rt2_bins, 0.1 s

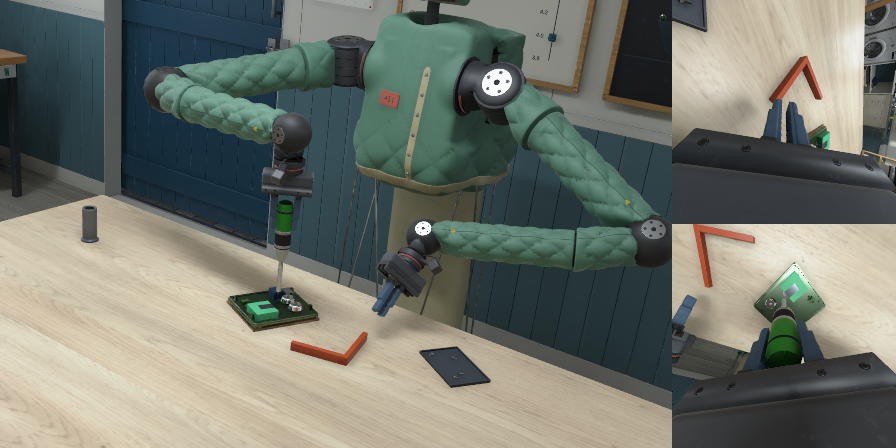R 681 26 239, 0 -1 -100, 58 -81 1, 36. L 590 246 71, 76 -4 -65, 52 -56 64, 8. Base. Camera 2084 1065 898, -79 -51 -35, -57 82 9

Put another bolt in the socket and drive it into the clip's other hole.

0 128 127 126 128 128 128 194 128 135 127 112 135 142 234 128 128 128
